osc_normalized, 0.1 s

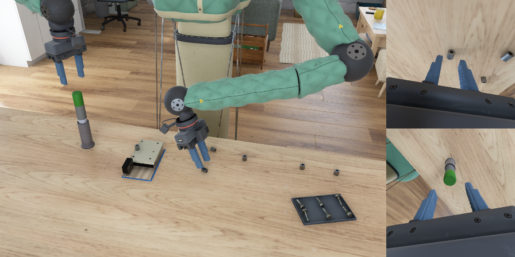R 556 -272 264, 0 0 -100, 94 -34 0, 56. L 595 156 41, 13 39 -91, -95 31 0, 32. Base. Camera 1413 334 721, -81 -21 -55, -24 97 0

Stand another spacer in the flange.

[0.000, 0.000, 0.000, 0.000, 0.000, 0.000, -0.01, -0.001, 0.004, -0.028, 0.083, -0.031, 0.000, 0.42, 0.000, 0.000, 0.000]
